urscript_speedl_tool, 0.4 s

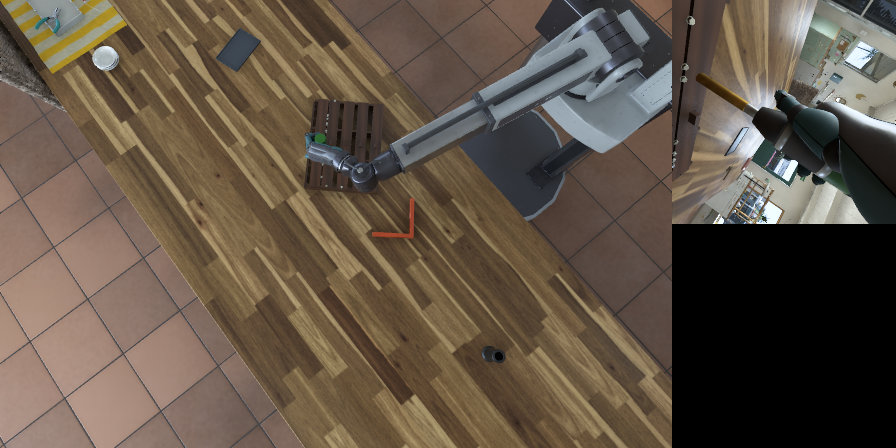R -76 1249 544, -14 27 95, -98 12 -17, 0, tips 64 97 78, 21 44 88, 5 34 82, -11 34 77, -28 41 74. Base. Camera 1434, -2 98 21, 100 2 0

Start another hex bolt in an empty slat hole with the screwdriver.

speedl(in_tool([0.018, 0.001, 0.005, 0.00, 0.00, 0.00]), a=5)
rq_move(255)
set_thumb([0.000, 0.000, 0.000])
set_index([0.000, 0.000, 0.000])
set_middle([0.000, 0.000, 0.000])
set_ring([0.000, 0.000, 0.000])
set_little([0.000, 0.000, 0.000])
set_base([0.000, 0.000, 0.000])
